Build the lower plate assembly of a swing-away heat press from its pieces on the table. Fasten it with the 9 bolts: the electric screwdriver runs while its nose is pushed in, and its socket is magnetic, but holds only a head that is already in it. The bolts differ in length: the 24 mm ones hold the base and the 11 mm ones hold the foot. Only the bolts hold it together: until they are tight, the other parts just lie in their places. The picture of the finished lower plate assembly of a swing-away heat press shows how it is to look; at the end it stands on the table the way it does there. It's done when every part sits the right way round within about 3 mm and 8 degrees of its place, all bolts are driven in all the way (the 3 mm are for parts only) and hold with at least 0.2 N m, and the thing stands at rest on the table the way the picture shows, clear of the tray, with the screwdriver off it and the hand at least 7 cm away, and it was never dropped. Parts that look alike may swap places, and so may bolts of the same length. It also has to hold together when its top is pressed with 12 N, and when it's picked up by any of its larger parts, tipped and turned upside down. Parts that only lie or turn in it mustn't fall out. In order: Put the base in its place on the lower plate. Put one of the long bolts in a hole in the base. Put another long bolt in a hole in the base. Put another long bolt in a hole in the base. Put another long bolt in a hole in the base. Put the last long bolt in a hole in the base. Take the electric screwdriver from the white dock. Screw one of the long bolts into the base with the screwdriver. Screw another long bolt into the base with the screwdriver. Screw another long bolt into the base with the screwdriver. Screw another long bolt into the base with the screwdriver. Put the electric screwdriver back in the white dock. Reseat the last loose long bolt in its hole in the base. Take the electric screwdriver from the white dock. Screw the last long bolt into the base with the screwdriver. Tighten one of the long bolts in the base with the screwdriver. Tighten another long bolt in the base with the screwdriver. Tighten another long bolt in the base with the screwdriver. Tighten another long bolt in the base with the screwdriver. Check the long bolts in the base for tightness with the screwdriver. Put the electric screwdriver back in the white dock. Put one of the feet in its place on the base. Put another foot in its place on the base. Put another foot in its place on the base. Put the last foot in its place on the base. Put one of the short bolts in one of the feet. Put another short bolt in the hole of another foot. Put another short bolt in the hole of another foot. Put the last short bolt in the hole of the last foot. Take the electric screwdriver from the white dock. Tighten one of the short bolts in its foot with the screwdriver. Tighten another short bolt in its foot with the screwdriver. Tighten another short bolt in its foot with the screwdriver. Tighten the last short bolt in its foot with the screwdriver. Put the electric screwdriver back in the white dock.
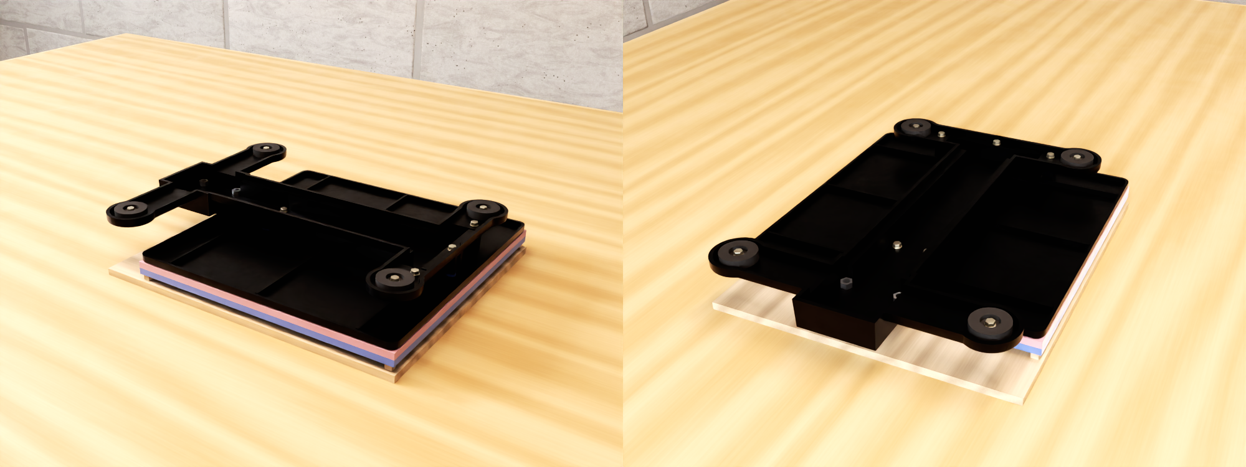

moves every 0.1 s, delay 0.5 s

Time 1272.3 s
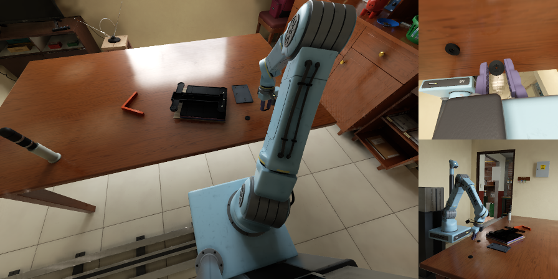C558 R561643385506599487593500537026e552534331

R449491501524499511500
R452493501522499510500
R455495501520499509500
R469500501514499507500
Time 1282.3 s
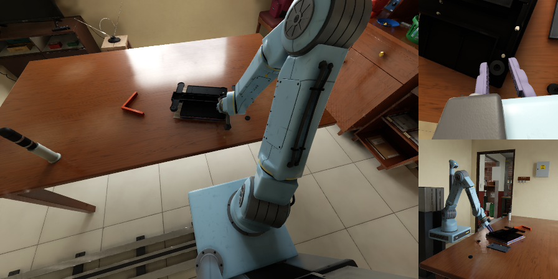C558 R511639386474576559591500541033e547528324

R548508517480494489500
R549509517480494489500
R548509517481495489500
R548508517481495488500
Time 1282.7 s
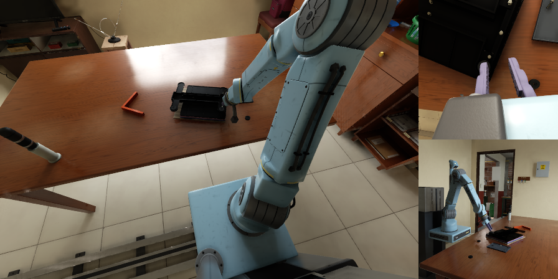C558 R523637390478587545590500544033e552528322

R548507517481495487500
R549507518481495487500
R549508518482495486500
R549508518482494486500
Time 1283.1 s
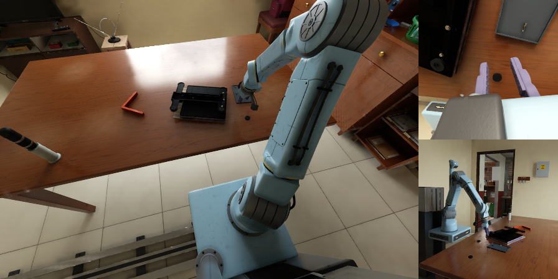C558 R546641398491599513585501553036e557535332

R548506517482494486500
R549506518482495486500
R547506518484495486500
R543506517485495486500
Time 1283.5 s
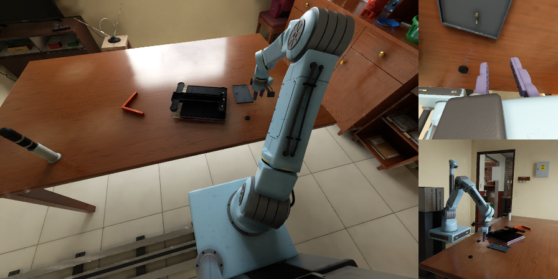C558 R568644406510598485581500559036e558548346

R536505514488495488500
R523503509492497492500
R512501505496498496500
R504501503498499498500
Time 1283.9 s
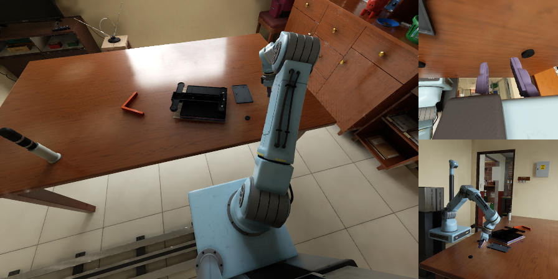C558 R586646412528589465577501564036e557567359

R501501501
hold
hold
hold
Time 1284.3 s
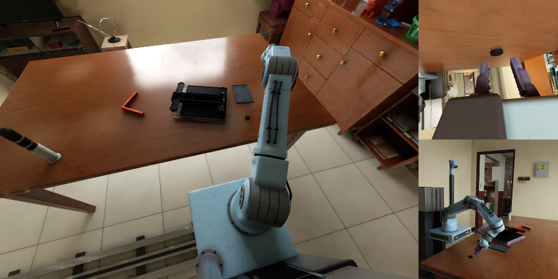C558 R600647417543578454573500568036e557582366

hold
hold
hold
hold
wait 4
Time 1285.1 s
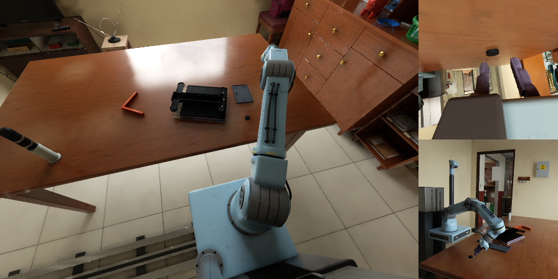C558 R600648418544577453573500568036e557583367

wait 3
R501500500
R503501497497500497500
R505503493494500494500
R507506489491499491500
R510508486488500488500
R507509489489500490500
R504509493493500494500
R502507496497500497500
R501507499
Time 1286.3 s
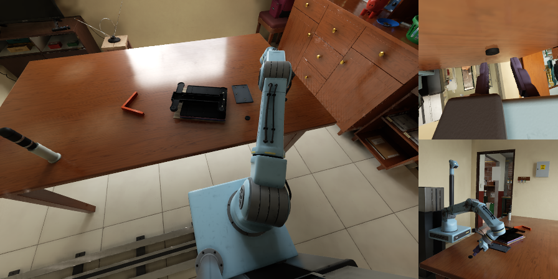C558 R602649415550569448573500569036e555586368

R500505500
hold
hold
hold
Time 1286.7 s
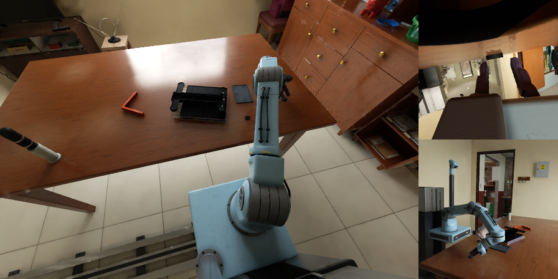C558 R605653411556557440573500569036e553592370

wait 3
R500501500500500500464
hold
R500500500
hold
hold
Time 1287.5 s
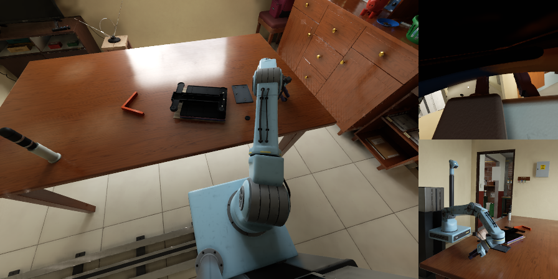C558 R605654411556557440573500569036e553593370

hold
hold
hold
hold
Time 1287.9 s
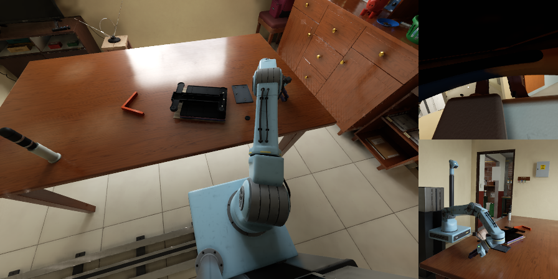C558 R605654411556557440573500569026e553593370

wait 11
R500497500
R500491500
R500488500503500503500
R500489499510500509500e514468488
R501494499516500515500
R501499499520500519500
R500504500522500522500
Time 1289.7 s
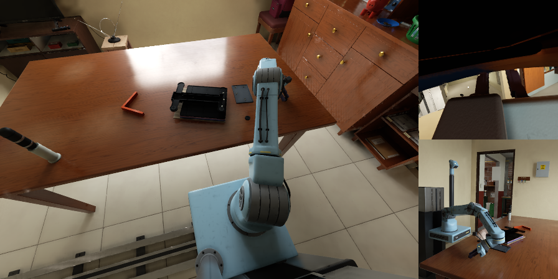C558 R605652411556557440573500569026e552592370

R500503500524500523500
R500503501524501522500
R500502501523501522500
R500502501523500522500
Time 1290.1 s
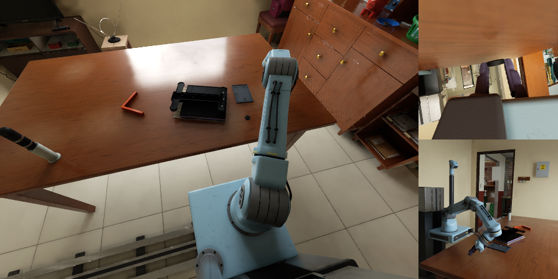C558 R605650411540581458572500569026e561576363

R500501501523500522500
R500501501524500523500
R500500501524500523500
R500499500522500522500
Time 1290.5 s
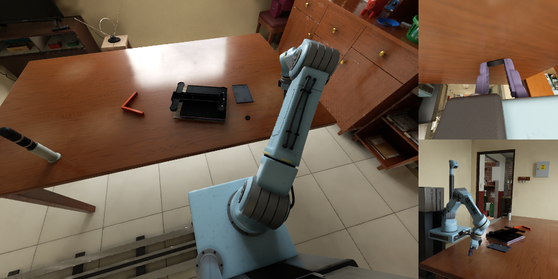C558 R605651411514598485573500569026e577563350

R500499500522500521500
R501501500517501517500
R502506500509501509500
R500508500504500504500
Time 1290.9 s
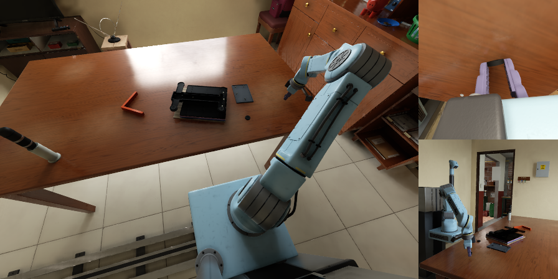C558 R604651412482597519572500569026e596560334

R500506500
hold
R500502500
hold
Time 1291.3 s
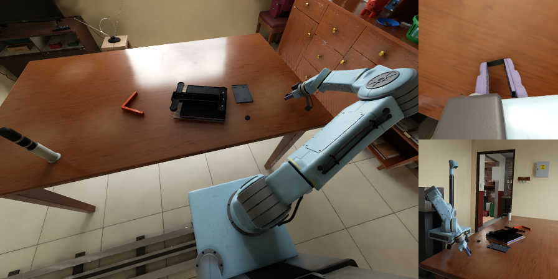C558 R604652412461583541573500569026e612567322

hold
hold
hold
hold
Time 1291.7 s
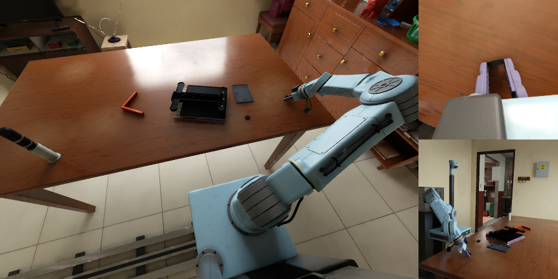C558 R604653412461582541573500569026e613569321

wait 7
R500501500
R500502500
R500502500e503504499
hold
hold
hold
hold
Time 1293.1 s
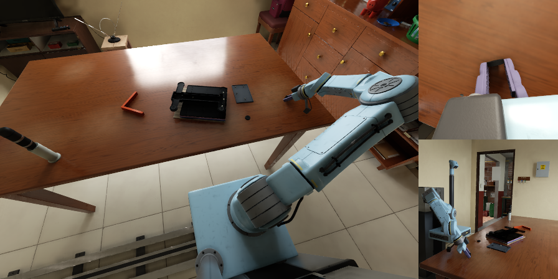C558 R604653412461582541573500569026e613569322

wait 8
R500501500500500500515
R500501500500500500510
hold
R500500500
hold
hold
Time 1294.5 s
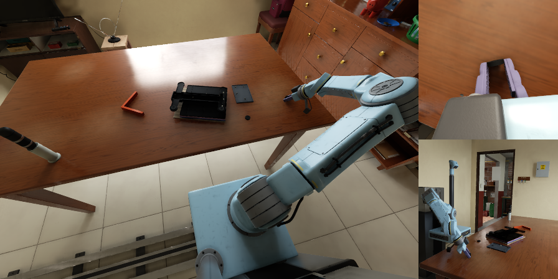C558 R604653412461582542573500569026e614570321

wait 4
R500500500498500498500
R499501501494499495500
R497501502489498490500
R497501501483498483500
R496500502479498478500
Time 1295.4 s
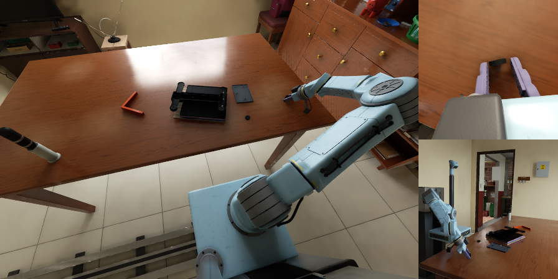C558 R604654412461582542573500569036e614570321

R496499503477497477500
R498499502477497476500
R499498501477498476500
R499499501477499476500
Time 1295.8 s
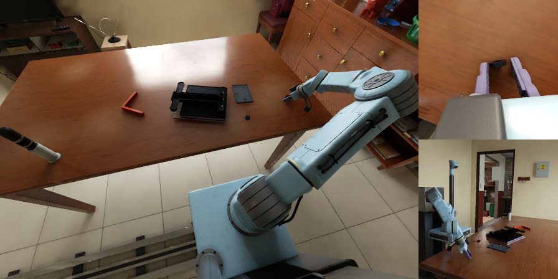C558 R604654412469590531572501570036e603564330

R500501501477499475500
R501501500477499475500
R501500500477500475500
R501499500479500477500
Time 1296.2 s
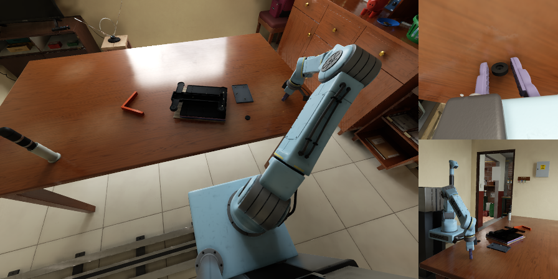C558 R603654413501600498569501572036e581562347

R500500501483499482500
R500500500488499488500
R500500499494500494500
R500500500497500497500
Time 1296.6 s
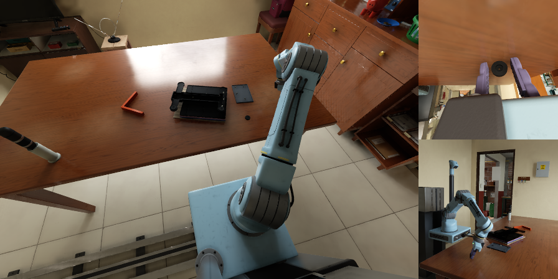C558 R603654413535587466569500572036e563574361

hold
hold
hold
hold
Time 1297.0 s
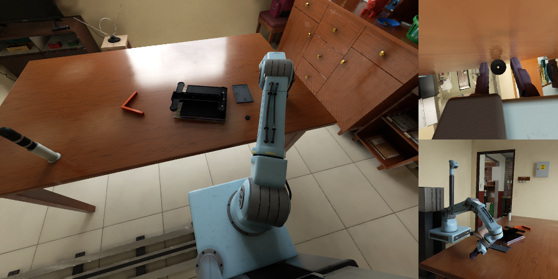C558 R603653413553568449569500573036e554585368

hold
hold
hold
hold
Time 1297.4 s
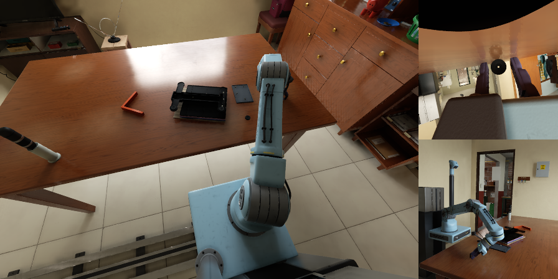C558 R603653413554567448569500573036e554586368

hold
hold
hold
hold
hold
R500500500500500500464
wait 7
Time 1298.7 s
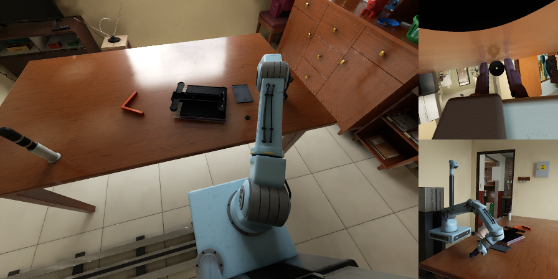C558 R603653413554567448569500573026e554586368

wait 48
R500495500
R499489499
R492483500503500503500
R484481501506499507500
R469484502511499512500
R454491504516498517500
